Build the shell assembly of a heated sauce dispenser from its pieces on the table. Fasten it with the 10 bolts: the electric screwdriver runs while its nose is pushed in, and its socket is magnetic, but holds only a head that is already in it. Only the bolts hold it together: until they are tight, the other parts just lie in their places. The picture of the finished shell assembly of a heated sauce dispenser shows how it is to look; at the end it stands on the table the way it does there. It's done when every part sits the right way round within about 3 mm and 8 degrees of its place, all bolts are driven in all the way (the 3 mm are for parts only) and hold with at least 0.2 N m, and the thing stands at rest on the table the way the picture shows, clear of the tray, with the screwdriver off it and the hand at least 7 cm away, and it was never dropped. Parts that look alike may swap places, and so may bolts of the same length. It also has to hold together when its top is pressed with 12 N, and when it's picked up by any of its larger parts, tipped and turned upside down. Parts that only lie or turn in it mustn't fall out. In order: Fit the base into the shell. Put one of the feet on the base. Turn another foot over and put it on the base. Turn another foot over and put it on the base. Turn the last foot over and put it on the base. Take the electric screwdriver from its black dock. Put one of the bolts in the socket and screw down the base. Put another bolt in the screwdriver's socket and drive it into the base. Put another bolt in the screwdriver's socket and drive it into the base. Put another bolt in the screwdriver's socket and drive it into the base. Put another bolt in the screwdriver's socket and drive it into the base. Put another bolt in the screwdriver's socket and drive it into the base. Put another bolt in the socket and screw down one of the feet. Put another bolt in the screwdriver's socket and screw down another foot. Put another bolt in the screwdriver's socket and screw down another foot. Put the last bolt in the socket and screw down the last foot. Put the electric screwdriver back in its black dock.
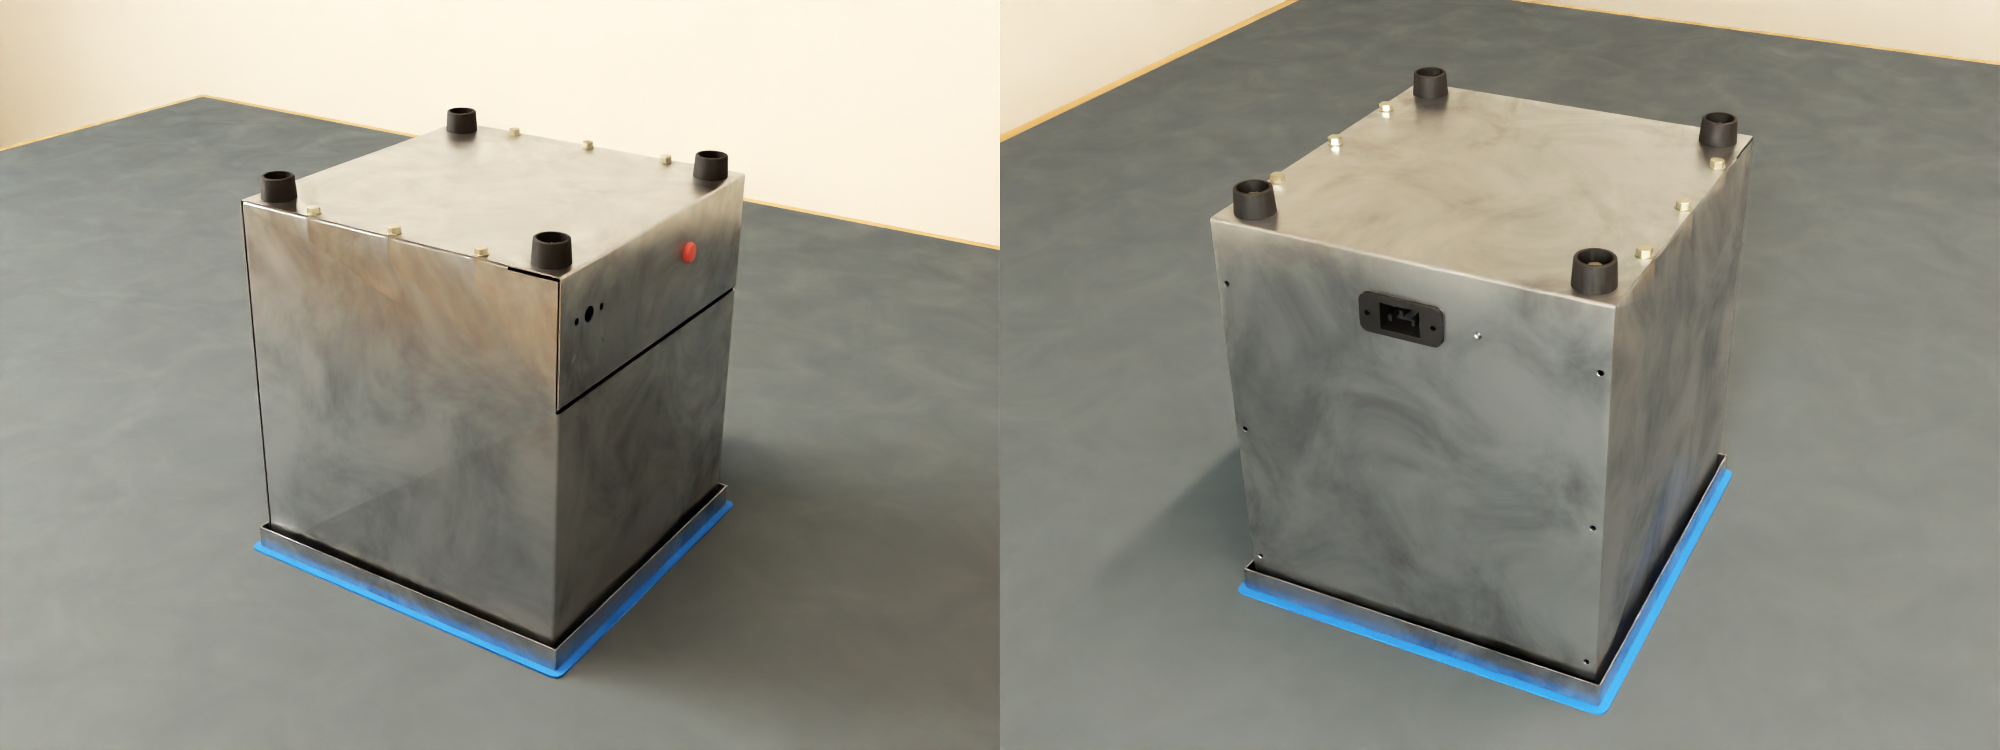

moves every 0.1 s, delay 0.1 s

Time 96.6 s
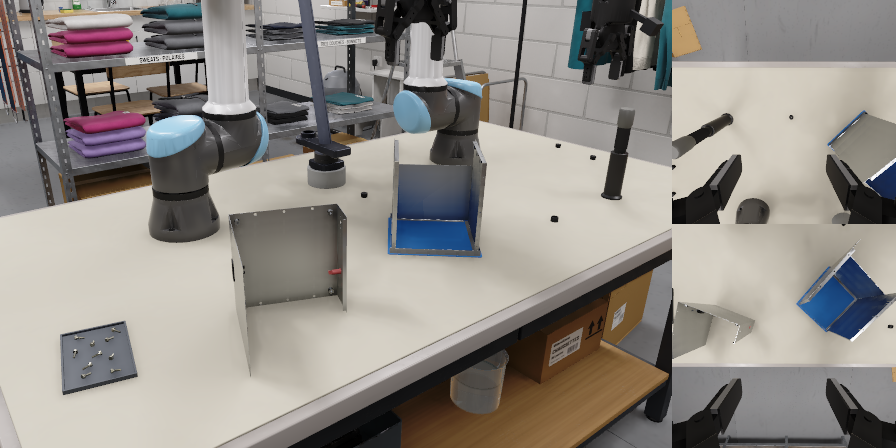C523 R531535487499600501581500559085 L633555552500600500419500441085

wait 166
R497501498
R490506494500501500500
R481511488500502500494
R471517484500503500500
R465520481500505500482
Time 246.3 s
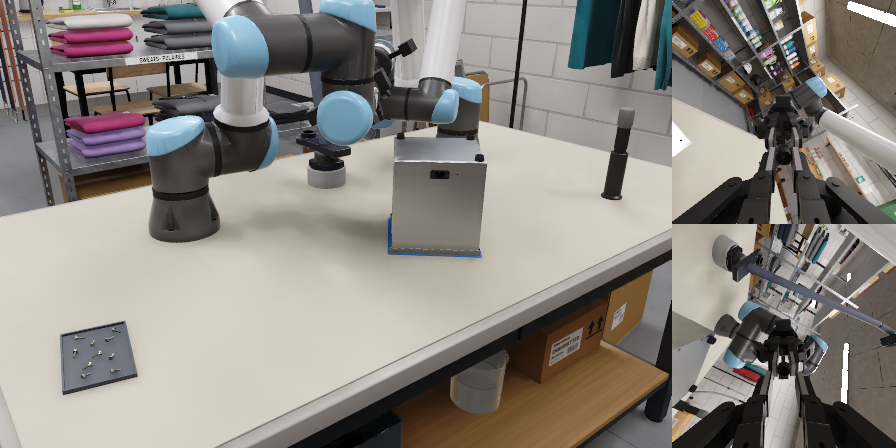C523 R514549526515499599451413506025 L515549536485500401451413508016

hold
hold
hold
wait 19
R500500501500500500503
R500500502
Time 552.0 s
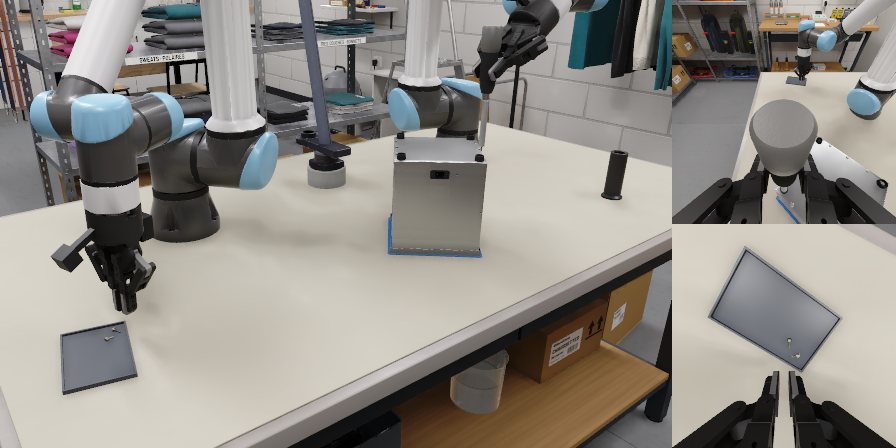C523 R419619446497600502415497553010 L566543516434557452441500581029

R492515496
R498509500
hold
R500500500
hold
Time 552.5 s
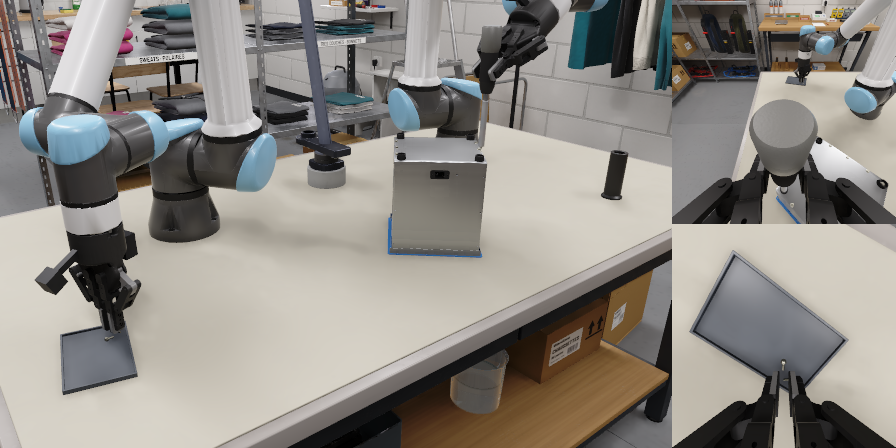C523 R415624444500600501414500551010 L566543516434557452441500581029

hold
hold
hold
hold
hold
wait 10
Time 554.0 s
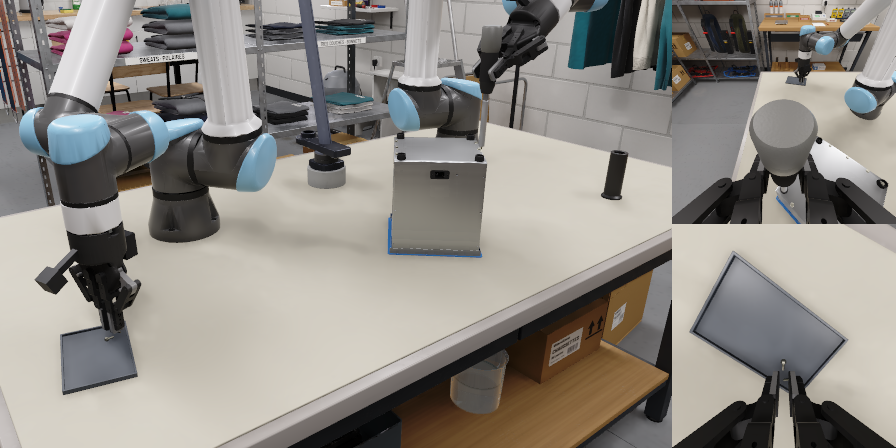C523 R415624444500600501414499551010 L566543516434557452441500581029

hold
hold
hold
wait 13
R499500497 L500501500
R496501493 L499503500
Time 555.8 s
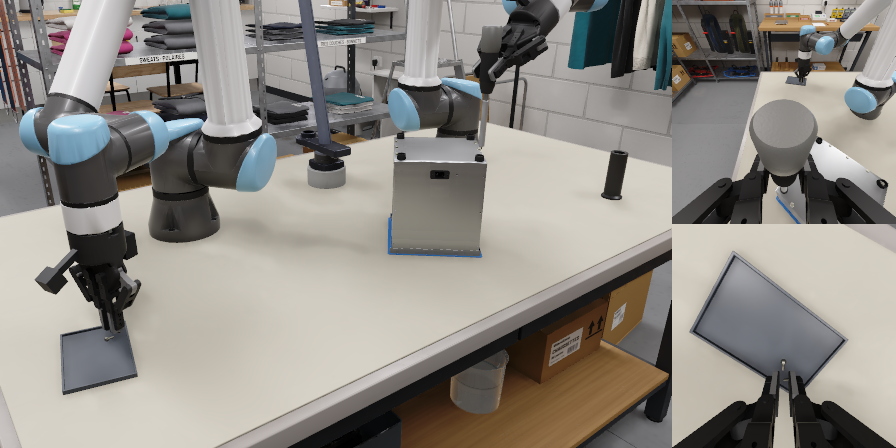C523 R415624444500600501414500551010 L566543516434557452441500581029

R494502490 L499504499
R494503490 L500503499
R495503492 L500503499
R497504497
R500504500 L500501500
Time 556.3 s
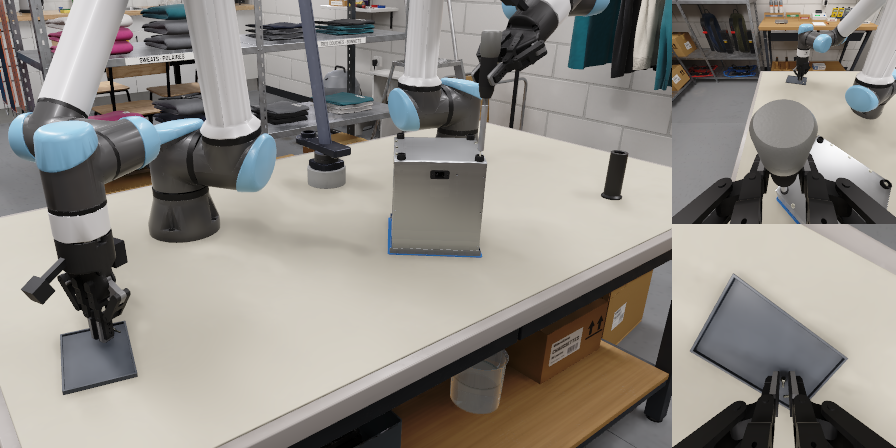C523 R412625440500600501414499551010 L566545516434557452441500581029

R501504501 L500501500
R500503500
hold
R500500499
R500500499500500500503 L500500500
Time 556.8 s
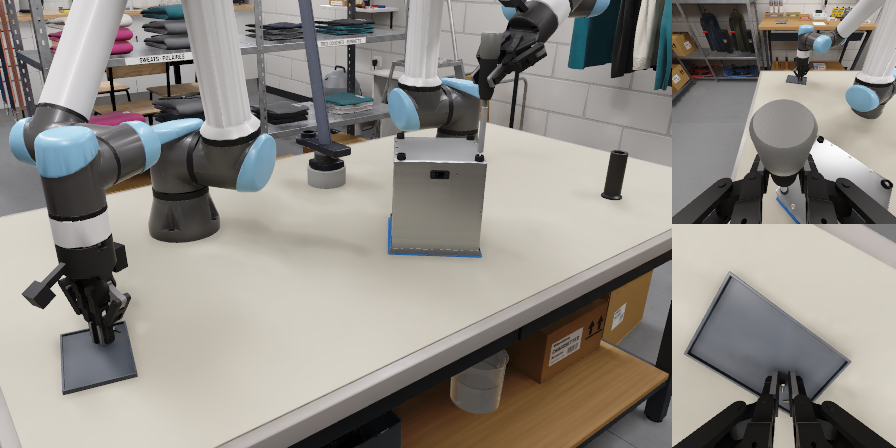C523 R413627440500600501414499551010 L566546515434557452441500581029

R500500500500500500503
R500499500500500500495
R500499500 L500500500
hold
hold
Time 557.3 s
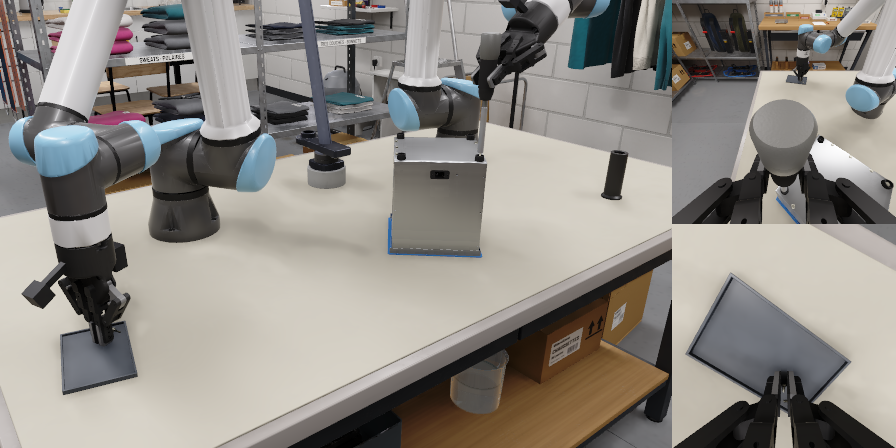C523 R413627440500600501414499551007 L566546515434557452441500581029

L500501500
R498500499
R497500497 L500502501
R496500497
R496501497500500500503
hold
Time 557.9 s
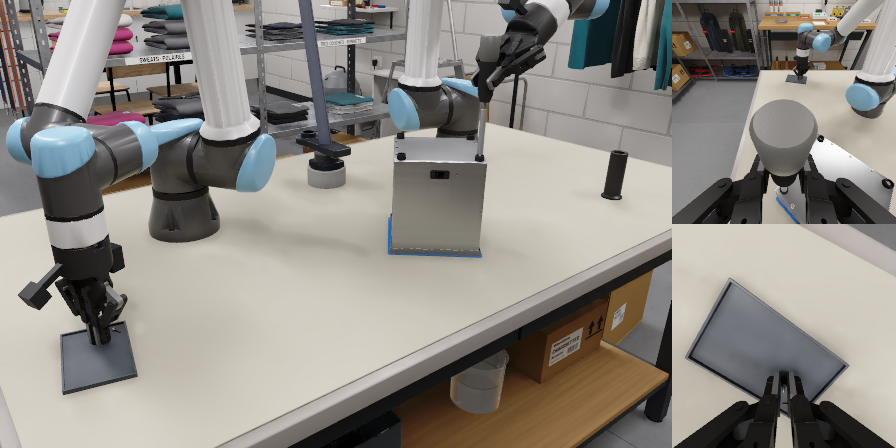C523 R411627439500600501414499551007 L566547516434557452441500581029

hold
hold
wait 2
R500499500
R500497500
R499495500
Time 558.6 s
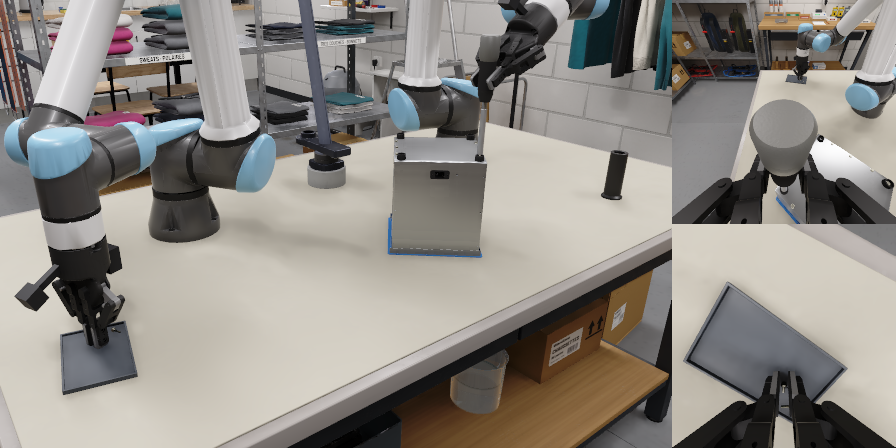C523 R411627438500600501414499551010 L566547516434557452441500581029

R501496502
R504497505
R505499507
R504499507
R504500507
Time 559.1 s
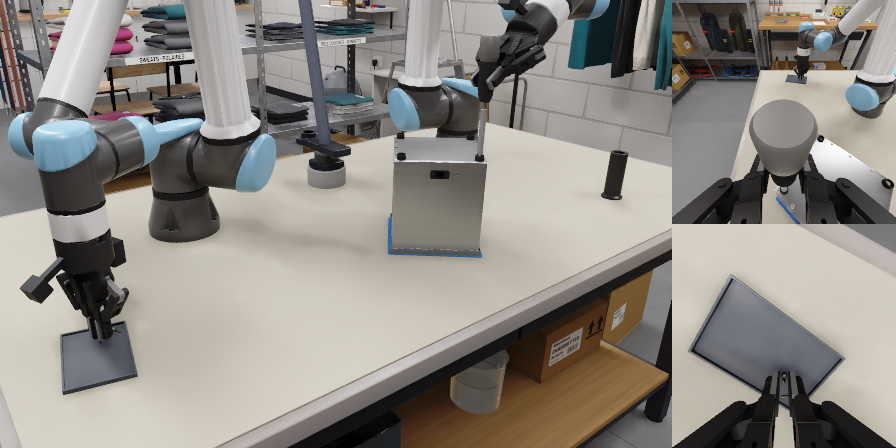C523 R412625441500600501414500551010 L566547516434557452441500581029

R503499506
R502499504
hold
hold
hold
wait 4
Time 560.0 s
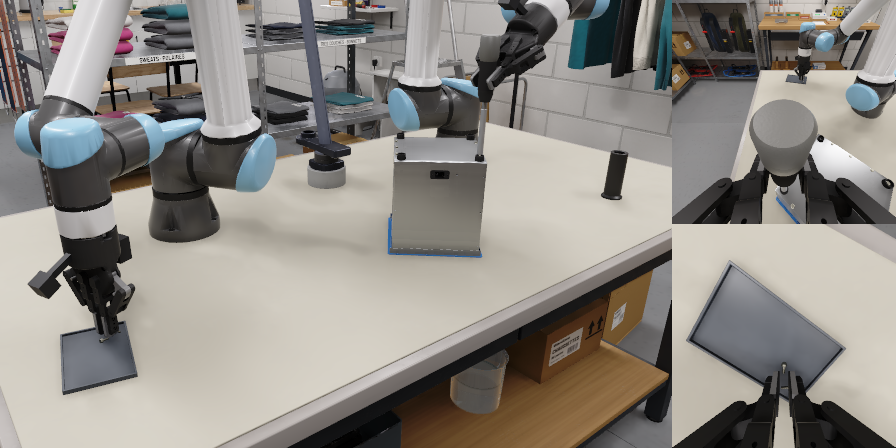C523 R413625443500600501414499551010 L566547516434557452441500581029

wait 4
R500501500500501500500
R501503500500502500500
R501504501500502500503
R501504501500502500503
R500503500500501500495
R499502499
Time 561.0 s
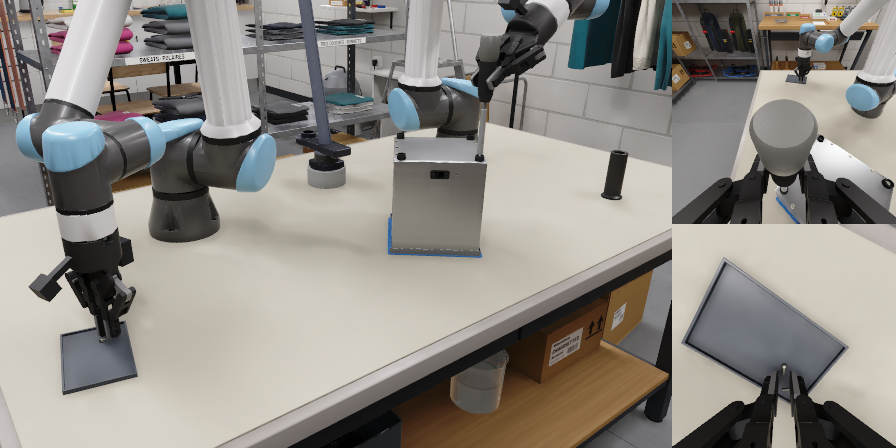C523 R414626443500600501415499553013 L566547516434557452441500581029

R499501498
R499501498
hold
R499500500
hold
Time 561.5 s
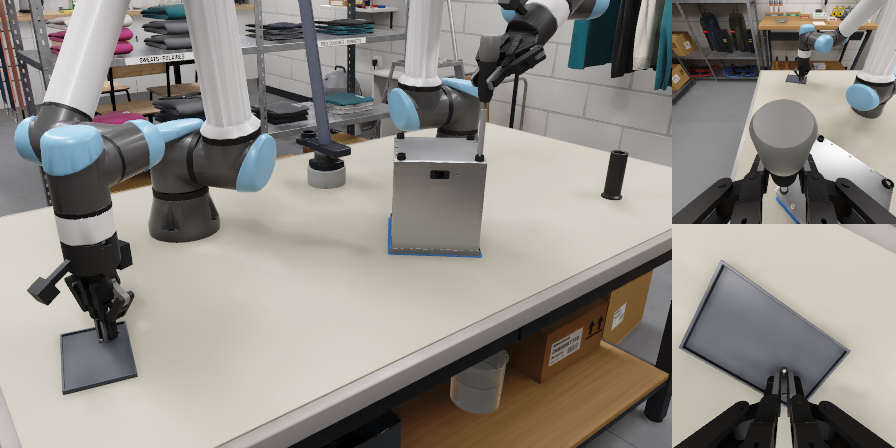C523 R413627442500600501415499553006 L566547516434557452441500581029

hold
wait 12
R500500499500500500494
hold
L501500500
hold
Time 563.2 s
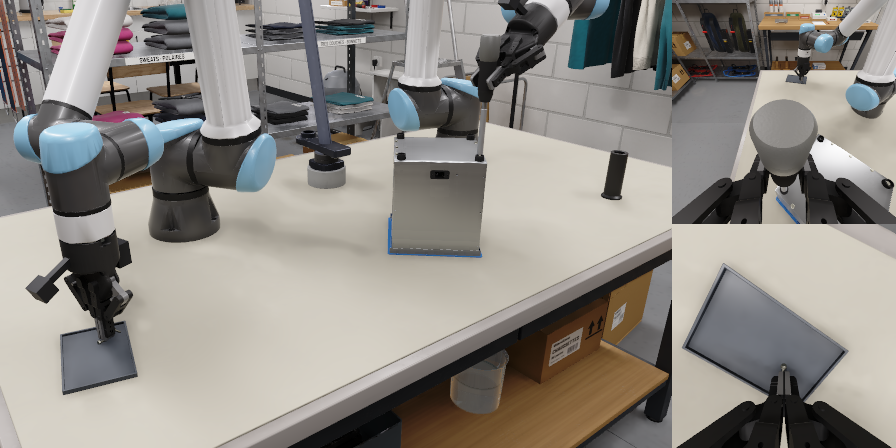C523 R413626442500600501415499553000 L566547516434557452441500581029

hold
R500500500
hold
hold
hold
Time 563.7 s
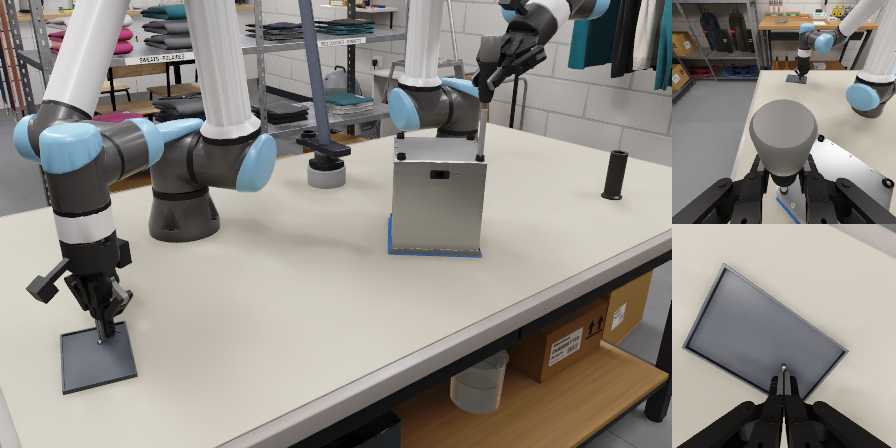C523 R413626442500600501415499553000 L566547516434557452441500581029

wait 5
L500500500
L500501499
L500501500
L500501500
hold
L501500500
